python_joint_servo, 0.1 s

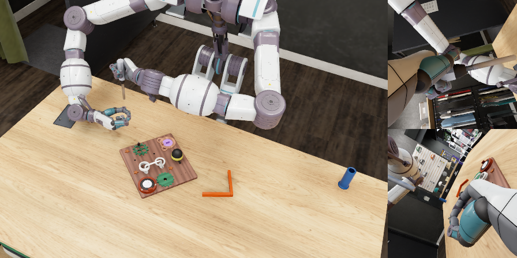R joints 73 59 -97 85 -5 74 145, 479 -213 884, -76 65 7, 65 76 -8, 0, tips 24 49 133, 28 64 136, 9 55 84. L joints 92 27 -83 111 -50 25 52, 541 -275 1132, 39 -87 -31, 89 44 -14, 0, tips 84 -118 98, 31 -42 81, 7 -45 72. Torso joints 502. Base. Camera 1550 543 2149, -64 -26 -72, -43 90 5
right.servo_j([1.282, 1.031, -1.693, 1.482, -0.080, 1.289, 2.534])
right.gripper.move(0.000)
right.move_thumb(0.024, 0.049, 0.133)
right.move_index(0.028, 0.064, 0.136)
right.move_middle(0.009, 0.055, 0.084)
left.servo_j([1.606, 0.470, -1.447, 1.944, -0.877, 0.434, 0.903])
left.gripper.move(0.000)
left.move_thumb(0.084, -0.118, 0.098)
left.move_index(0.031, -0.042, 0.081)
left.move_middle(0.007, -0.045, 0.072)
torso.move(0.502)
base.move(0.000, 0.000, 0.000)

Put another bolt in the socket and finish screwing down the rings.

right.servo_j([1.255, 1.064, -1.676, 1.519, -0.040, 1.224, 2.508])
right.move_thumb(0.024, 0.051, 0.132)
right.move_index(0.028, 0.062, 0.134)
left.servo_j([1.586, 0.472, -1.463, 1.951, -0.891, 0.422, 0.891])
left.move_index(0.031, -0.044, 0.078)
left.move_middle(0.008, -0.049, 0.069)
